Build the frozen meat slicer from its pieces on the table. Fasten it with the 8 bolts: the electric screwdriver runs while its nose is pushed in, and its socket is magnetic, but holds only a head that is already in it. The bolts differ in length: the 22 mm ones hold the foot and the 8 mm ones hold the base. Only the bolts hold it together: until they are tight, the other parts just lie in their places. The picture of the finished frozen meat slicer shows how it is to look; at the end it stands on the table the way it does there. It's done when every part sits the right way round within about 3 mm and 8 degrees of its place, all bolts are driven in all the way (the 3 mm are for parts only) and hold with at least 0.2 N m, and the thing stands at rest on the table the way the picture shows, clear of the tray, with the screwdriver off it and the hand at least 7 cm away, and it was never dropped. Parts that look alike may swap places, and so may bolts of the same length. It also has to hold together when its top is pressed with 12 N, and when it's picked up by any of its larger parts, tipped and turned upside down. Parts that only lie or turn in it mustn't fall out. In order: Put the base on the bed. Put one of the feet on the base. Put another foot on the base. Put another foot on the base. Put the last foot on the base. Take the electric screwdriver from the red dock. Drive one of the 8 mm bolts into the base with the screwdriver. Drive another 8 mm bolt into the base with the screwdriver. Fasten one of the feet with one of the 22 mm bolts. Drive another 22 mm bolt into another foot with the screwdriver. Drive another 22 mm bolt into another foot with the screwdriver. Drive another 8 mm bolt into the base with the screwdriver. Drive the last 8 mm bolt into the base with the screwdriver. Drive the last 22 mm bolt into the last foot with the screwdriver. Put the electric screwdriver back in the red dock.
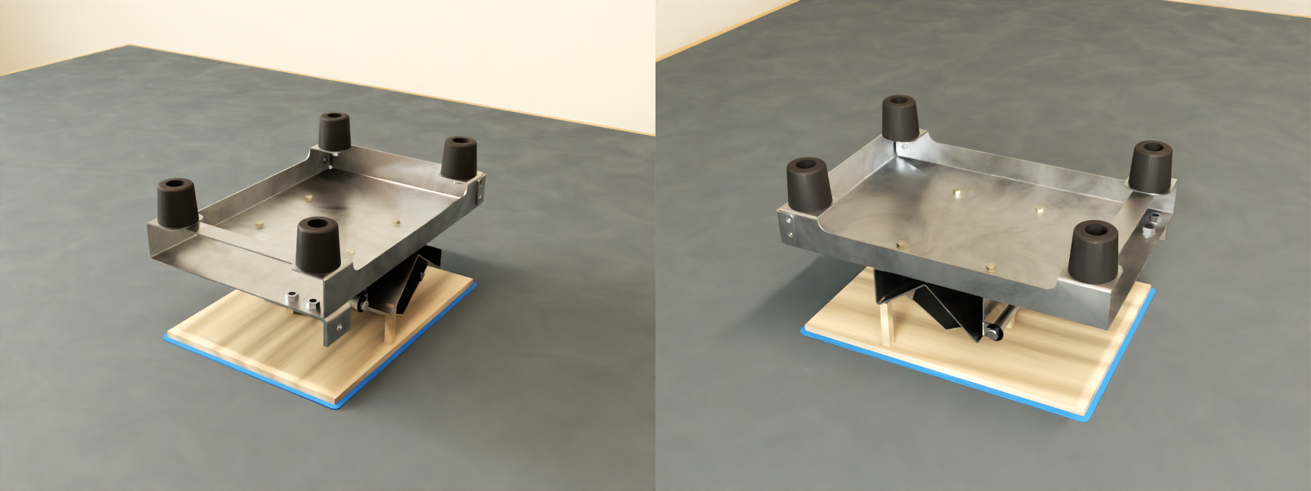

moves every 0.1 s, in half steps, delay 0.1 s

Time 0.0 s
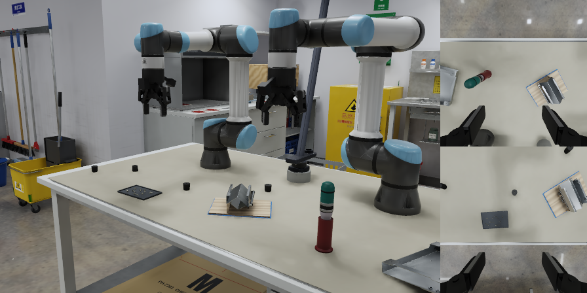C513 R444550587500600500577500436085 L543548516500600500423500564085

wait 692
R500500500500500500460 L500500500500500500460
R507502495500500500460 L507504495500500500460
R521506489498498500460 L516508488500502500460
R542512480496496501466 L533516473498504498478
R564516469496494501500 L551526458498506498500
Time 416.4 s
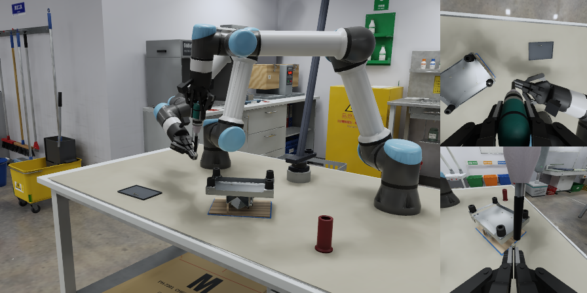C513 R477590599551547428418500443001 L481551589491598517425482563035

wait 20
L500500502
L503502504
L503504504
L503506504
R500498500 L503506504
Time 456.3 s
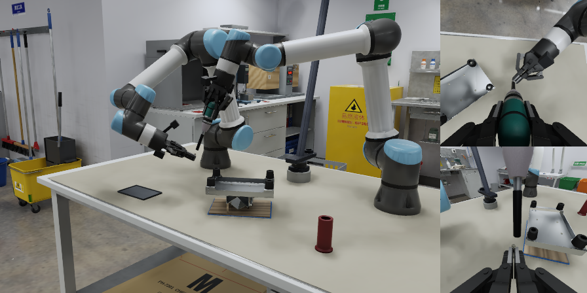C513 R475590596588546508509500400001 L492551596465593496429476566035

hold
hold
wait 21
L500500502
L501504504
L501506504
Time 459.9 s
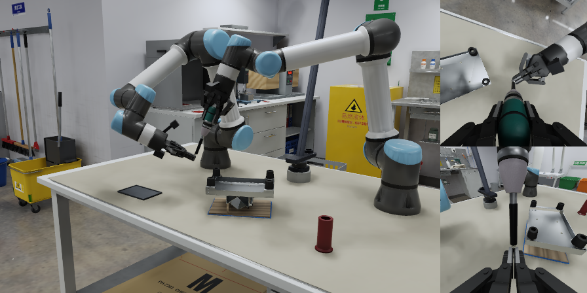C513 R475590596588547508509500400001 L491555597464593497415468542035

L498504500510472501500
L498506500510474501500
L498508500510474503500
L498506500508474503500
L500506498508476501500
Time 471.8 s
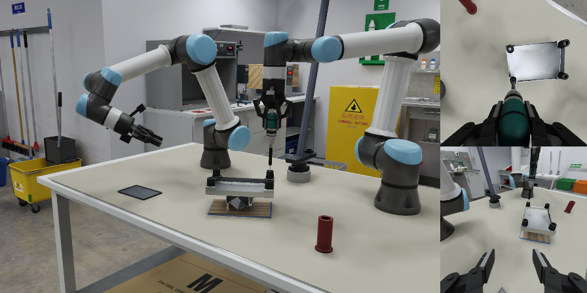C513 R446575593588547508509500400060 L546558578499600500403499523035

L502506500
L500504500
hold
L500502500
hold
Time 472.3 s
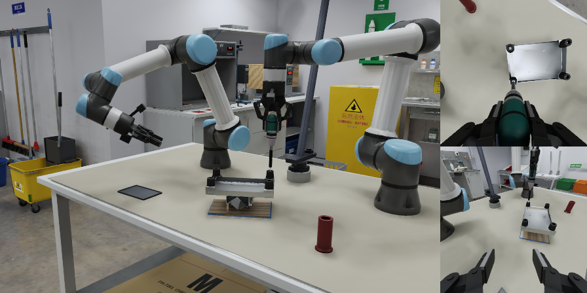C513 R446575593588547508509500400060 L546560578499600500403499523035

L500502500
L500502500
hold
hold
hold
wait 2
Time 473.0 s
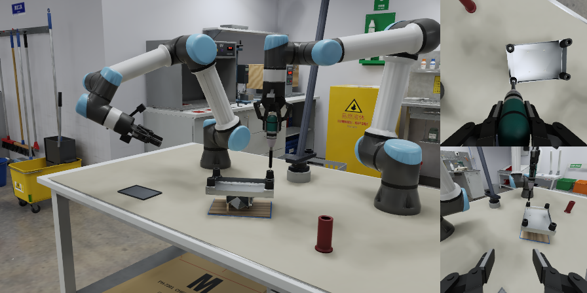C513 R446575593588547508509500400060 L546560578499600500403499523035

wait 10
L500498500
L498494500
hold
hold
L500498500
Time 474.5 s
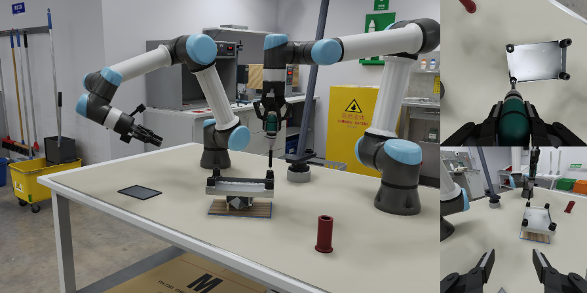C513 R446575593588547508509500400060 L546560578499600500403499523035

L500500500
L500502500
L500502500
L500502500
L500502500
hold
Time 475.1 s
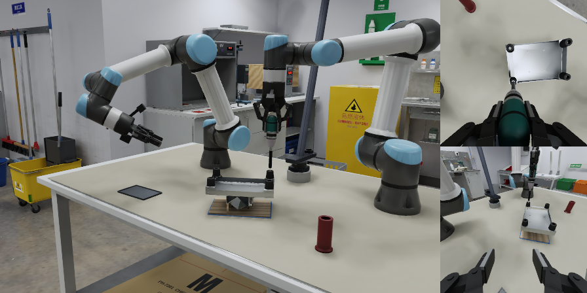C513 R446575593588547508509500400060 L546560578499600500403499523035

hold
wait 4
L500500500
L500504500
L500508500
L500508500
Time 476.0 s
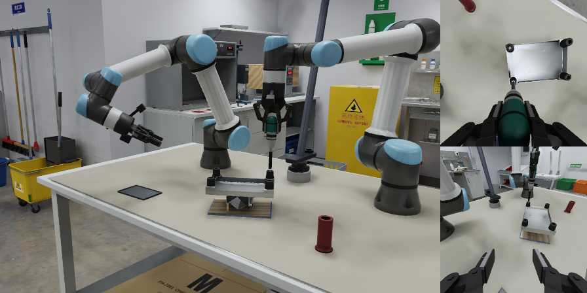C513 R446575593588547508509500400060 L546561578499600500403499523035

L500506500
L500504500
L500504500
hold
L500502500
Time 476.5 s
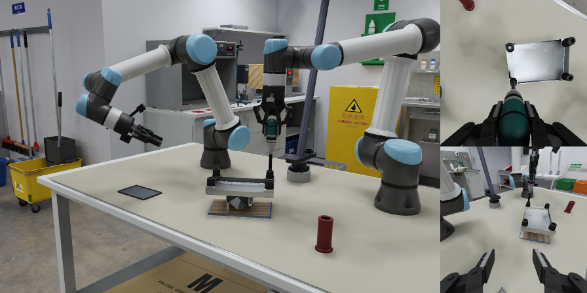C513 R446575593588547508509500400060 L546563578499600500403499523035

L502502498
hold
hold
L500502498
L498502500
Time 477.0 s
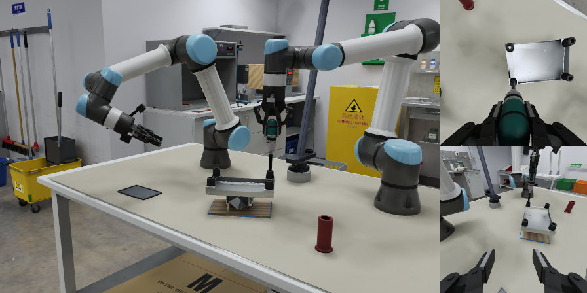C513 R446575593588547508509500400060 L546563577498600501403498523035

L496502503
L498502502
L500502502500500500500
L502502502
L504502499
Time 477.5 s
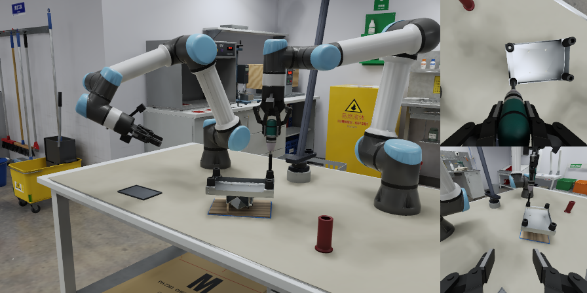C513 R446575593588547508509500400060 L545563578499600500403499523035

hold
L502502498
L500502500
L498506500
L498510500
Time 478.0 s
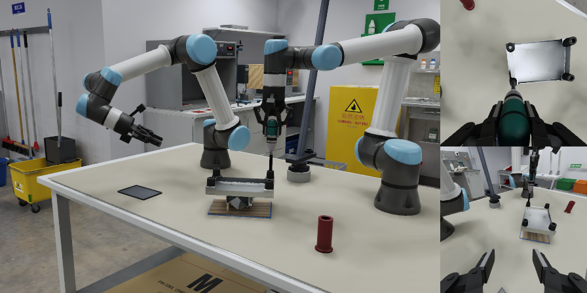C513 R446575593588547508509500400060 L546564578499600500403499523035

L500514500
L500512500
hold
hold
hold
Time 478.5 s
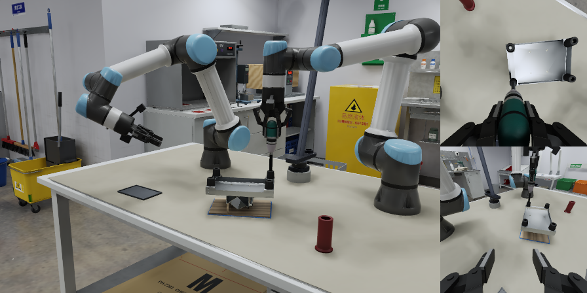C513 R446575593588547508509500400060 L546565577499600499403499523035

hold
L500510500
hold
hold
hold
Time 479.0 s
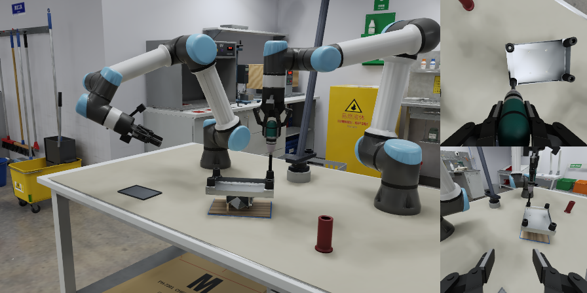C513 R446575593588547508509500400060 L546565577499600500403499523035

hold
hold
hold
hold
hold
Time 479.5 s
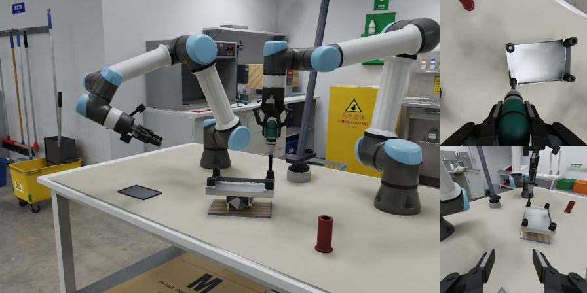C513 R446575593588547508509500400060 L546565577499600500403499523035

hold
hold
hold
hold
hold
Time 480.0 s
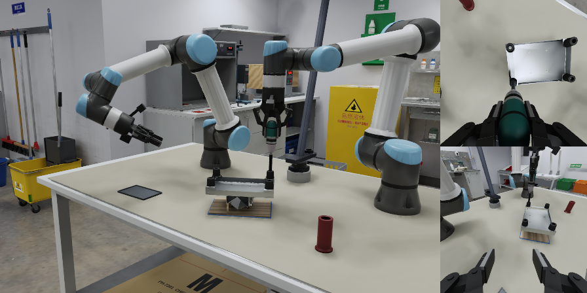C513 R446575593588547508509500400060 L546565577499600500403499523035

hold
hold
hold
hold
hold
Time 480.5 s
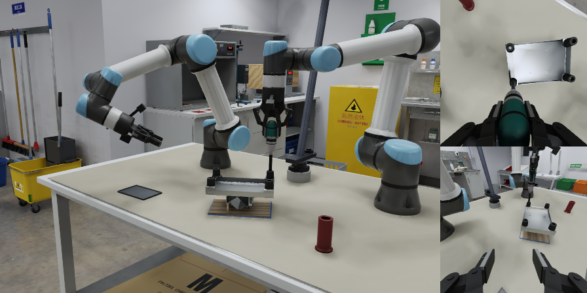C513 R446575593588547508509500400060 L546565577499600500403499523035

hold
hold
hold
L502504502
L503492504
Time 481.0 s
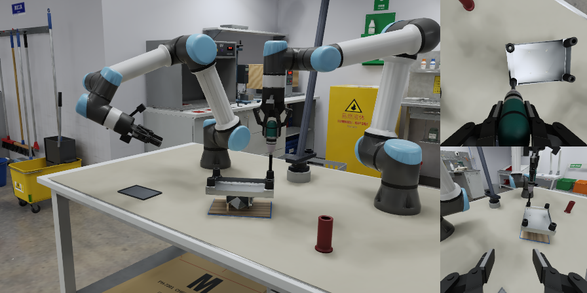C513 R446575593588547508509500400060 L546565577499600500403499523035

L501490504
L500500500
hold
L498500498
hold
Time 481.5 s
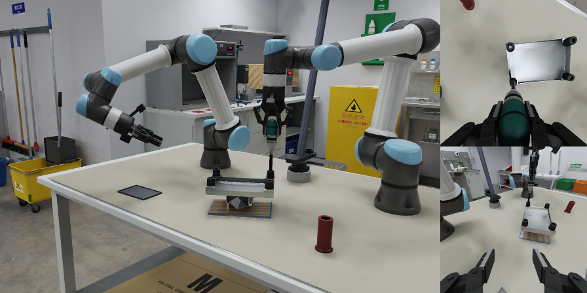C513 R446575593588547508509500400060 L546564578499600501403499523035

L498500502
hold
L500500502
L502500502
L504500501
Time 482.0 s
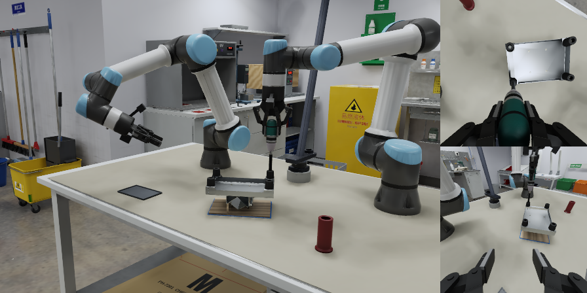C513 R446575593588547508509500400060 L546564578499600500403499523035

L504500497
L501500496
L497502496
L496500499
L498502500
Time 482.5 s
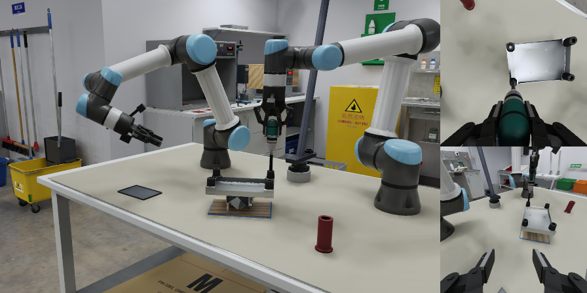C513 R446575593588547508509500400060 L546564577499600501403499523035

hold
L500508502
L500514502
L500514502
hold
